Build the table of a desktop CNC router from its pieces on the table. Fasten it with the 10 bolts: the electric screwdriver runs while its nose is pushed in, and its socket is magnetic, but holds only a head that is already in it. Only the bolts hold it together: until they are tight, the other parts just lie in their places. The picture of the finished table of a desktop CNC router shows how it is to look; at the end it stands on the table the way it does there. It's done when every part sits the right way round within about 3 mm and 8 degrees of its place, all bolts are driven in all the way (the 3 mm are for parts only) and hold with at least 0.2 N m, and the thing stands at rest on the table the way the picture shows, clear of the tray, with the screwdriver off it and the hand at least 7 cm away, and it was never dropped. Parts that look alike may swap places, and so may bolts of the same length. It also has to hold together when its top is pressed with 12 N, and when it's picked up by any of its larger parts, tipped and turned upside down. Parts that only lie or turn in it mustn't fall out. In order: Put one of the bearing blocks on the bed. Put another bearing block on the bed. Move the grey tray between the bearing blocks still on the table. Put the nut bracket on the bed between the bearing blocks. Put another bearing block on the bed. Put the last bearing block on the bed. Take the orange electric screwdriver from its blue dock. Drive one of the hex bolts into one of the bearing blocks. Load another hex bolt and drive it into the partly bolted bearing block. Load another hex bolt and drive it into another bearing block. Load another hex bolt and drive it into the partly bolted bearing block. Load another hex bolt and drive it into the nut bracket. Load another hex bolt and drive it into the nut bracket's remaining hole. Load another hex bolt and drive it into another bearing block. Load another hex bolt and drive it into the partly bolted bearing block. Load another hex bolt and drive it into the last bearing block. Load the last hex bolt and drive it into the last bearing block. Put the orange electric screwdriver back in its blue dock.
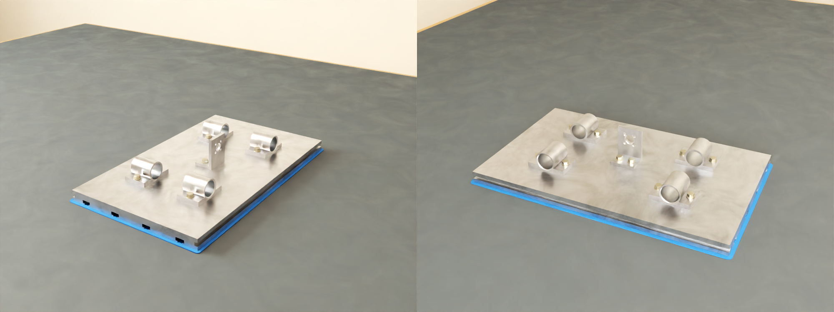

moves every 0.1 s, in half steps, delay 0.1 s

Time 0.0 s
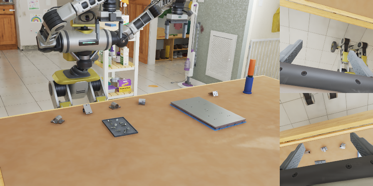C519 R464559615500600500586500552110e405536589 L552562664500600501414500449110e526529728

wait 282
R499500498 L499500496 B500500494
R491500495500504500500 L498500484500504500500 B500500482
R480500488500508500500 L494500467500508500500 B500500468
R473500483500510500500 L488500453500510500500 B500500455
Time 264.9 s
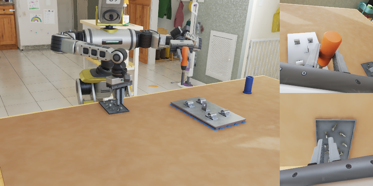C519 R483624561502600501422502437012e413562583 L553575582509542410400500490030e585574693

R500506500 L405500461500508500500
R500506500 L404504459500508500500e474502406
L407506457499506498500
R500500500 L412502457497506500500
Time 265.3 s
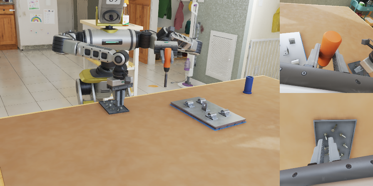C519 R483625560500600500421500438012e414563583 L532575573504542409400501496030e581575672

L426502465498506501500e465498431
Re501496502 L448500477500504500500
L472498487
L488498494500502500500
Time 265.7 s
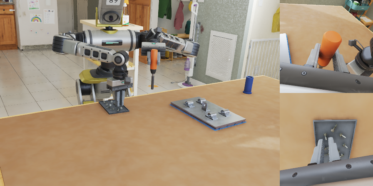C519 R482625560500600500421500438012e414563583 L518576566501541409400501499030e574575657

hold
hold
hold
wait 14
R500504500500502500500
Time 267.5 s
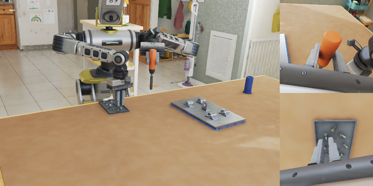C519 R483625560500600500422500438012e414562583 L517576566501541409400501500030e573575656

R500510500500504500500
R499514498500504500500
R499514498500504500500
R499510498
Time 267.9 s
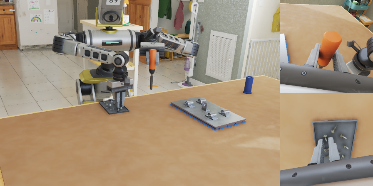C519 R482627560500600500420500440012e414563583 L517576566501541409400501500030e573575656

R500506500
R500504500
R501504502
R501504502500500500488
hold
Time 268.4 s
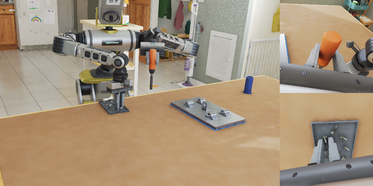C519 R482628560500600500419500441012e414564583 L517576566501541409400501500030e573575656

hold
hold
hold
R498500501
R498496501
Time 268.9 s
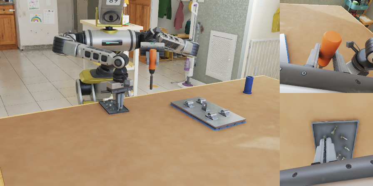C519 R483628560500600500419500441003e415564583 L517576566501541409400501500030e573575656

R500486500
R502474499
R502476499
R501484502
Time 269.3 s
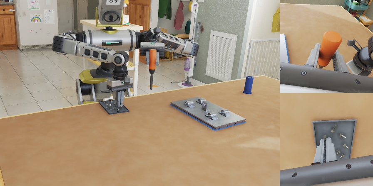C519 R483625560500600500419500441003e414563583 L517576566501541409400501500030e573575656

R500492503
hold
hold
hold
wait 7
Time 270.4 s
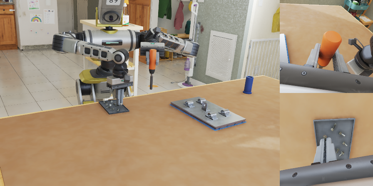C519 R482623560500600500419500441003e414561583 L517576566501541409400501500030e573575656

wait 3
R503500500502498499500
R504500502502494493500
R508500504503490488500
R519500505504482479500
R528500506505474468500
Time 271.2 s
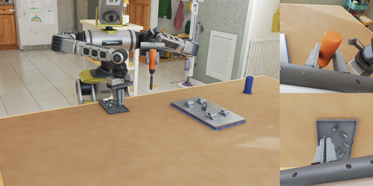C519 R484623561505600502422505437003e413562583 L517576566501541409400501500030e573575656

R535500508504468461500
R537500508503464456500
R542498510499464454500
R540498512497466451500
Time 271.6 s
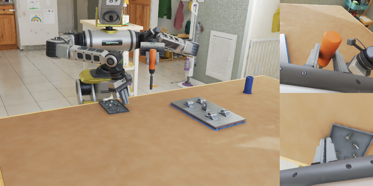C519 R491623563531595509443526422003e406569582 L517576566501541409400501500030e573575656

R540496512494468451500
R539494510493468452500
R536492510490470452500
R536492510486472450500
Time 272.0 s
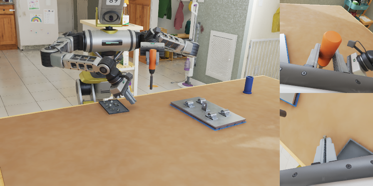C519 R500622565559579517477537410003e400579583 L517576566501541409400501500030e573575656

R536490510484476448500
R536490510484478448500
R533488509482480448500
R530484509480482449500
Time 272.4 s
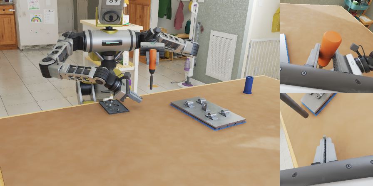C519 R507620567581553523508530405003e398593586 L517576566501541409400501500030e573575656

R530482509479486451500
R530482509479490455500
R526482510484494464500
R522482508490496475500
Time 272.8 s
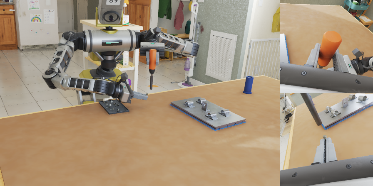C519 R514617569593525527526509404003e401607591 L517576566501541409400501500030e573575656

R516486508494498487500
R511492504
R504494502
hold
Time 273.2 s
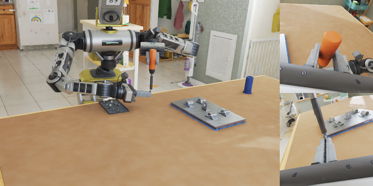C519 R518614570595515528528501404003e404611593 L517576566501541409400501500030e573575656

R500500500
hold
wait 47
R500494497499500498500
R500490497 L499498498
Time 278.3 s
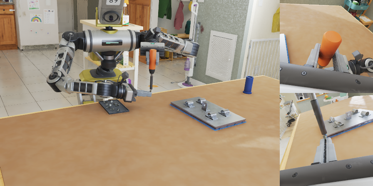C519 R518613570595515528528501404003e404610593 L517576566501541409400501500030e573575656

R502488499499500498500
R502490499
R500492500
L498502501500504500500
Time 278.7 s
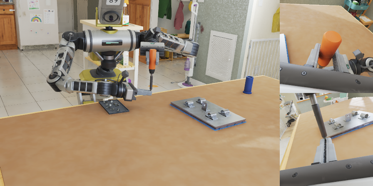C519 R518612570595514527528500404003e404610592 L517576565501541409400501500030e573575655

L497502500500518500500
L496504501500532500500
R501498502 L496502501500538500500
L494502502502540499500
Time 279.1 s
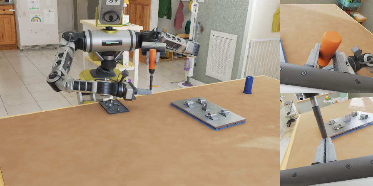C519 R518611570595514527528500404002e404609592 L517576565489541410401501513030e576576659

L494500502500538500500
L494500502500538500500
L495500504499538498500
L495500504499538498500
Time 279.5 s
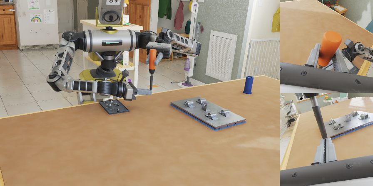C519 R518611570595515527528500404003e404609592 L516576566463542417409501541030e579576665

L495500504502538499500
L494502502502538499500
L495500504499538498500
L495500504499540498500
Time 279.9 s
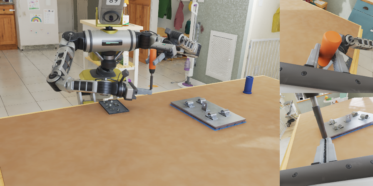C519 R518611570595514527528500404003e404609592 L514576567441542431425501566030e578578665

L495500504499540498500
L495500504499538498500
L497500505499538498500e477500465
R500500500 L498500504500536500500
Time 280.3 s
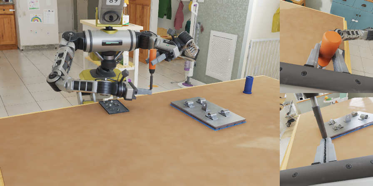C519 R518611570595514527528500404002e404609592 L514575568423542452448501585030e574581658

L500500503500520500500
hold
R500498500
hold
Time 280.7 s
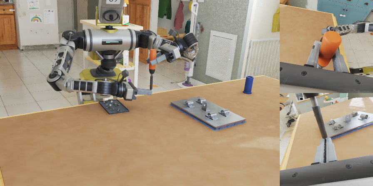C519 R518611570595514527528500404003e405609593 L513576568416542465462501593030e571581653

hold
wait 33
R500500500500500500514
R500500500500500500511
hold
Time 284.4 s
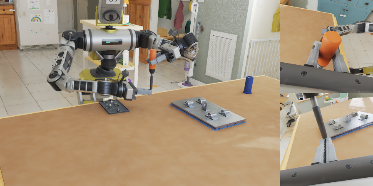C519 R518611570595514527528500404015e405609593 L513576568416542465462501592030e571581653

hold
hold
R497502500 L498496501
R493502498 L500494500
R488504497 L506488498500498500500
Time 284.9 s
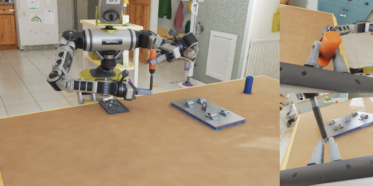C519 R518611570595514528528500404014e405609593 L513575568416542465462501593030e571581653

R482504497498500504500 L519484492502492499500
R476504496493500511500 L542480485502484496500
R471502495486498521496 L564482477502476496500
R462504494481496533500 L582488471503468498500
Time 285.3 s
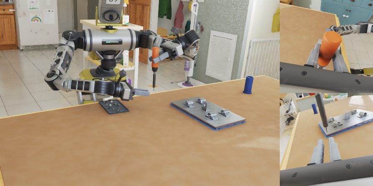C519 R514612569595518527528499404014e401607592 L518572566419544460456501590030e572578653

R455506492475494543500 L593494466502464496500
R451506493473492550500 L601498466502462496500e515480522
R447504494472492551500 L602500465503460498500
R444504494472490551500 L604504463503460498500
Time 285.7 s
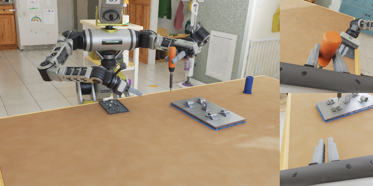C519 R505613568583550525533491406009e396593587 L538571559433547442435500576030e574575657

R443508492474488554500 L605510462500460497500
R444508494474488554500 L604512463499460498500
R445510495476486553500 L602512465498460501500
R445516495477486554500 L601514466497460500500
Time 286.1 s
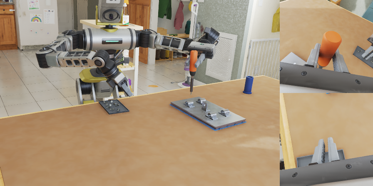C519 R493614566555582516545487412009e396578584 L561573551454548425415501553030e575573659

R448522493478486553500 L600516469496460501500
R454528493482486551500 L600518469496460501500
R464530493487488544500 L597520468494462502500
R476528496489490532500 L587526471494464502500e492500486
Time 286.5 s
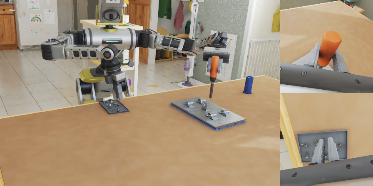C519 R481619565517598505558494419009e403569582 L583577544478546414403501525030e574573657

R486524498493494521500e521498501 L572532478494468502500
R494518499 L554532485496476501500
R500508500 L534528491496486501500
R501504502 L515522496497494500500
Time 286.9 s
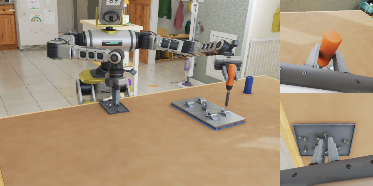C519 R478624564500600500562500422009e408569582 L600584540498542409400500502030e573575654

L506516498
L499510498
L497506500
L498506501
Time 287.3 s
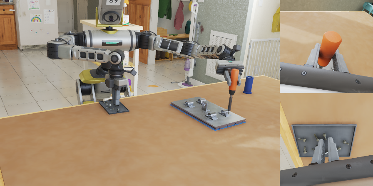C519 R478625564500600500562500422009e408569582 L602587539501541409400500499030e572577654

L500504500
L500504500
L498504501
L500506500
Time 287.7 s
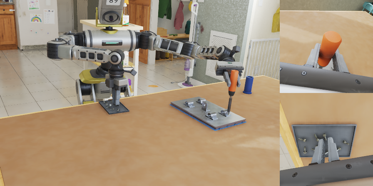C519 R478625564500600500562500422009e408569582 L602588539501541409400500499030e572577654

hold
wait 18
L500504500
L500500500
L500498503
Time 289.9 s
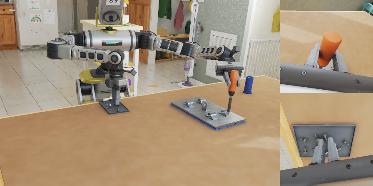C519 R478625564500600500562500422009e408569582 L602588539501541409400500499030e572577654

hold
L501500502
L500504500
L500504500
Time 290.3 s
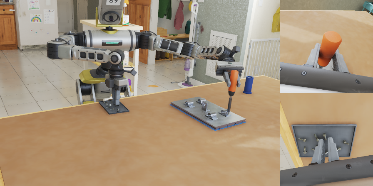C519 R478625564500600500562500422009e408569582 L602589539501541409400500499030e572578654

hold
hold
hold
hold
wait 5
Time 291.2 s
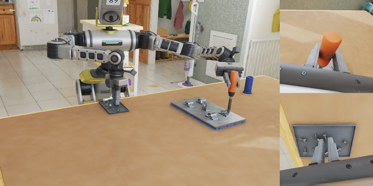C519 R478625564500600500562500422009e408569582 L602589539501541409400500499030e572578654

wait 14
R500504500 L500502500
R499508498 L501506502
R499510498 L501510502
R499512498 L501514502
R498512501 L500518500
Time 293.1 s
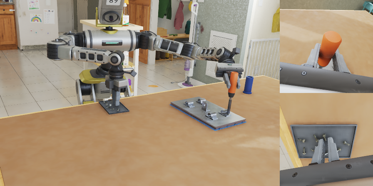C519 R478626564500600500562500422009e408570582 L602591539500541409400500499030e572579655

R498510501 L500526500
R500508500 L499526498
L499524498
L500524497
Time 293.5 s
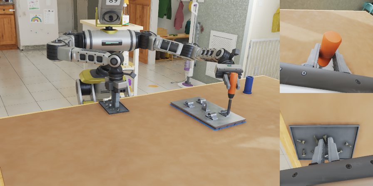C519 R477628564500600500562500422009e408571582 L602592540501540408400500499030e573580655

R502504499500502500491 L500524497
hold
R502504499501500502500
hold
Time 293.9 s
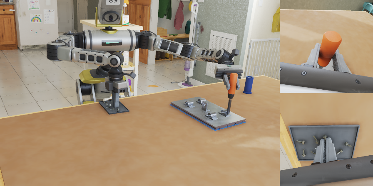C519 R478628564501600500562499421003e408571582 L602592540501540408400500499030e573580655

hold
L500524497
hold
hold
